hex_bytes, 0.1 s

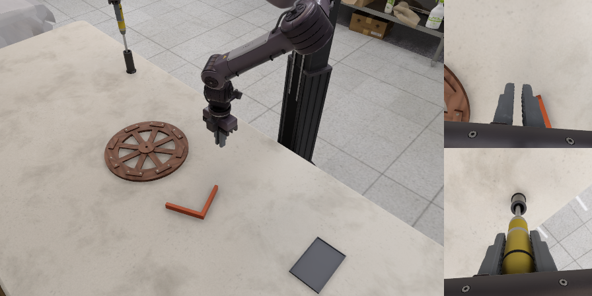R -444 703 1516, -1 100 0, -13 0 99, 29. L -14 846 884, 0 100 0, 70 0 -71, 9. Base. Camera 1739, -1 70 71, 100 1 0

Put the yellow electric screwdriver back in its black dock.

8038038DB800800800FFA800800800800800800E98800800800
